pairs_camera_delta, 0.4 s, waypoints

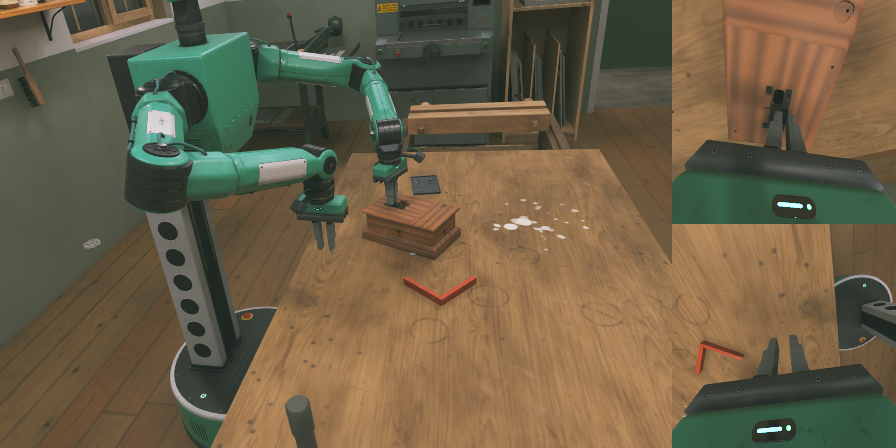R -23 47 1218, 10 87 48, -95 -6 31, 17. L 166 -73 1526, 10 88 47, -62 42 -66, 7. Base. Camera 801, -10 -87 -48

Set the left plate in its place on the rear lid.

R: position x=+0 y=+0 z=+0 | L: position x=+0 y=+0 z=+0 grip=+15 | base forward=+0 left=+0 turn_left=+0.0
